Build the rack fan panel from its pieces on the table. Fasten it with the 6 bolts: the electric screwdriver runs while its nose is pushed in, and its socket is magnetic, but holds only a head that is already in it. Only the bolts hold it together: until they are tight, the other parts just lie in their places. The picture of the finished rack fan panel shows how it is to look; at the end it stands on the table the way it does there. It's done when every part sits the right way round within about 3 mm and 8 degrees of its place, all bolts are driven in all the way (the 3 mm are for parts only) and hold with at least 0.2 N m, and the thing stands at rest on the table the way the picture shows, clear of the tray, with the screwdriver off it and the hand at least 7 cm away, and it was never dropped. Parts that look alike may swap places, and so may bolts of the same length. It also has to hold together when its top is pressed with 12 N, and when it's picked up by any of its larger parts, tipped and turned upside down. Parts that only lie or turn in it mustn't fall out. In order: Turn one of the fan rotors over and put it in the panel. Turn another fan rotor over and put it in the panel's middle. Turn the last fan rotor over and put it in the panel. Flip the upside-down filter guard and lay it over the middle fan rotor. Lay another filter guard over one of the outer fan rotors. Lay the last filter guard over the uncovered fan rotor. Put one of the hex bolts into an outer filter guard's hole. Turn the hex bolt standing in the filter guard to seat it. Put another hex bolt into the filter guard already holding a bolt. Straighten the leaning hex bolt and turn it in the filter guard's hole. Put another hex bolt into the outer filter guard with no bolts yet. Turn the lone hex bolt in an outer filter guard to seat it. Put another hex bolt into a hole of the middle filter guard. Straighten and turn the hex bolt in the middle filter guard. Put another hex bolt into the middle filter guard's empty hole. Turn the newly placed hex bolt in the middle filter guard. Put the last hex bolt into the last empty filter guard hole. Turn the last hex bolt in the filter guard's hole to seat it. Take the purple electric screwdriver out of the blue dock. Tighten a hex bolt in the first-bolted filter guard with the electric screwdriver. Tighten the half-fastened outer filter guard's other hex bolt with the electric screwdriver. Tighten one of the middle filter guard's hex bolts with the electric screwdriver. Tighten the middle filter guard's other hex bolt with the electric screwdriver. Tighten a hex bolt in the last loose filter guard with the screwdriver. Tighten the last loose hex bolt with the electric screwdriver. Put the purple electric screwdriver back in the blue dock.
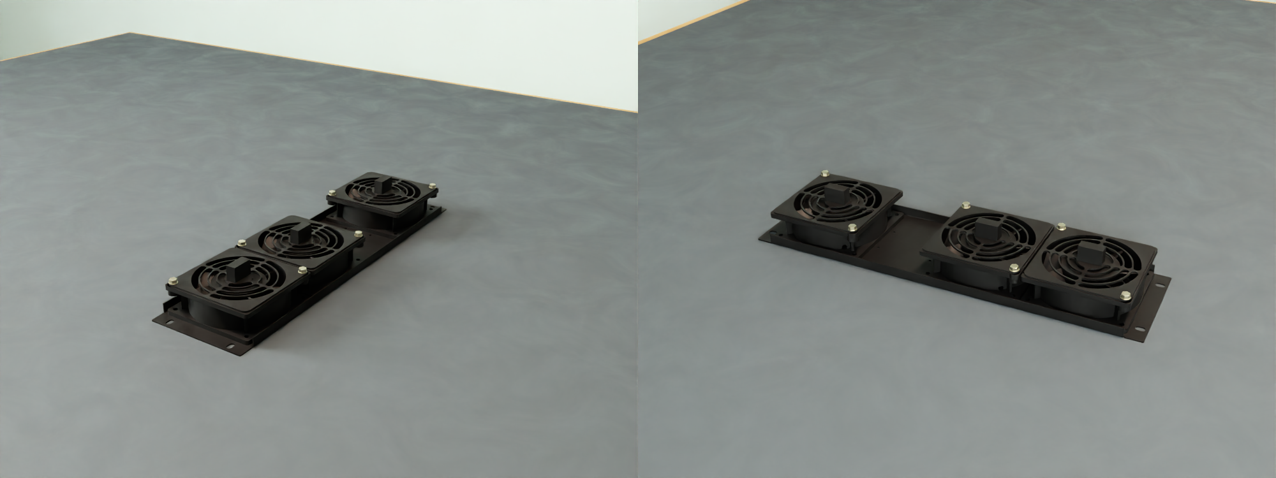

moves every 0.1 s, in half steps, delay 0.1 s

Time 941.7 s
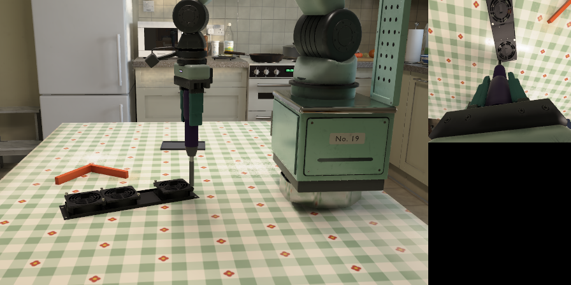C515 R489556501500600500457500590037e527425500

hold
hold
hold
hold
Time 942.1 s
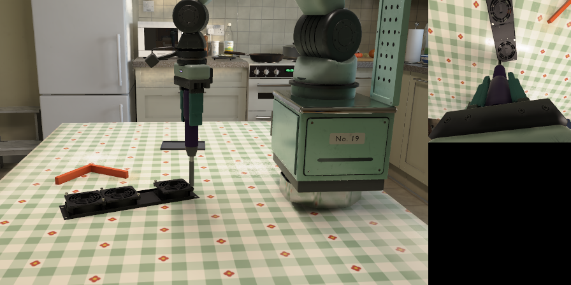C515 R489556501500600500457500590037e527425500

hold
hold
hold
hold
